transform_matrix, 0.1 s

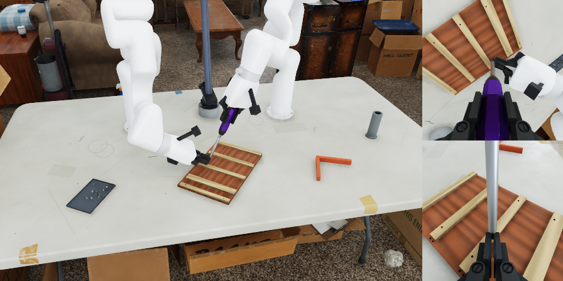R 433 -101 67, 0 86 -52, 100 0 0, 2. L 431 -8 235, 0 -38 -93, 36 -86 35, 27. Camera 1471 -266 861, -81 15 -56, 18 98 0
right matrix: 0.003 1.000 0.000 0.433 0.518 -0.002 0.856 -0.101 0.856 -0.002 -0.518 0.067; gripper: 0.002
left matrix: 0.933 0.360 0.000 0.431 0.333 -0.864 -0.377 -0.008 -0.135 0.352 -0.926 0.235; gripper: 0.027

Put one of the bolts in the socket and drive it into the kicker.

right matrix: 0.004 1.000 0.000 0.433 0.517 -0.002 0.856 -0.101 0.856 -0.003 -0.517 0.067; gripper: 0.001
left matrix: 0.943 0.334 -0.001 0.431 0.309 -0.874 -0.375 -0.008 -0.126 0.353 -0.927 0.236; gripper: 0.002
